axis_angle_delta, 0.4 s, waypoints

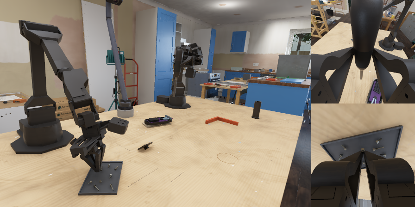R 412 -441 27, 17 12 -98, -60 80 0, 2. L 360 9 323, 5 -94 -34, -99 -8 9, 32. Camera 836 -689 337, -64 74 -23, 75 66 4

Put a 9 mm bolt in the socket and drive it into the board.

right position: -2.0 1.9 3.4; rotation: -0.39 0.11 0.92 11.4; gripper: 0.0
left position: 0.0 0.0 0.0; gripper: 2.7
